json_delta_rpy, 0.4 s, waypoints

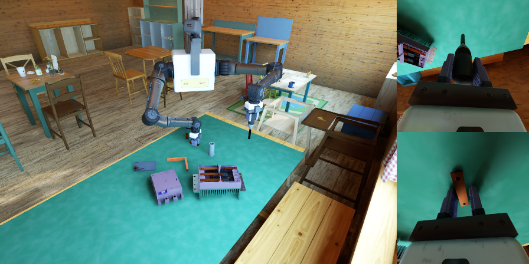R 278 -24 14, 0 0 -100, -80 60 0, 28. L 542 285 346, 0 0 -100, -23 97 0, 37. Base. Camera 1740 -236 1024, -84 13 -53, 16 99 0

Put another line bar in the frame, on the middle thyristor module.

{"right": {"position": {"x": 0.6, "y": 0.3, "z": 0.0}, "rotation": {"roll": -0.1, "pitch": 0.0, "yaw": 0.5}, "grip": 0.00}, "left": {"position": {"x": -0.2, "y": 0.2, "z": 1.5}, "rotation": {"roll": -0.2, "pitch": 0.2, "yaw": -0.7}, "grip": 0.01}, "base": {"forward": 0.2, "left": 0.2, "turn_left": 0.0}}
